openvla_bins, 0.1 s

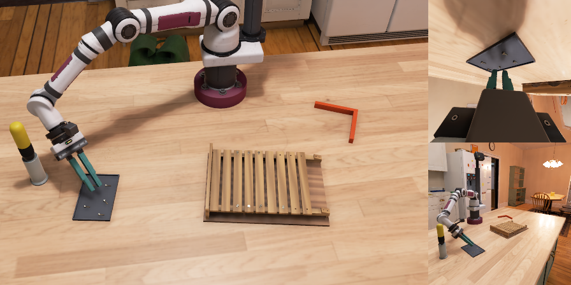R -311 109 1193, 49 85 18, 72 -51 47, 11. Camera 995, 0 -68 -74

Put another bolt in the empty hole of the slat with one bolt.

129 129 128 124 129 127 35
